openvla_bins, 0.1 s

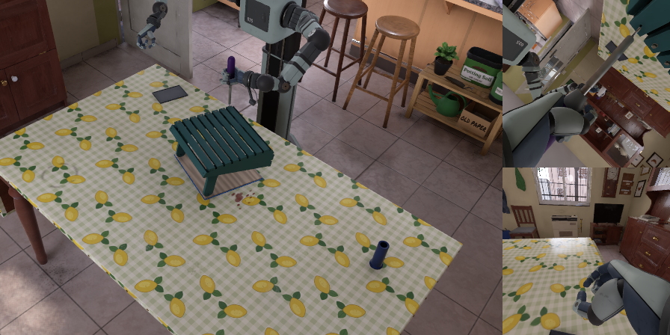R -471 -538 2280, 22 98 4, -95 22 -23, 3, tips 15 28 90, 15 51 92, 5 37 62, -8 34 55. L -133 -357 2007, -99 13 -9, 15 63 -76, 0, tips 30 -53 87, 17 -30 58, 5 -29 58, -8 -27 53. Base. Camera 1449, 7 -72 -69

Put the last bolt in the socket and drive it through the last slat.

128 128 128 128 128 128 10 128 128 128 128 128 128 128 128 128 128 128 128 128 128 128 128 128 128 0 128 128 128 128 128 128 128 128 128 128 128 128 128 128 128
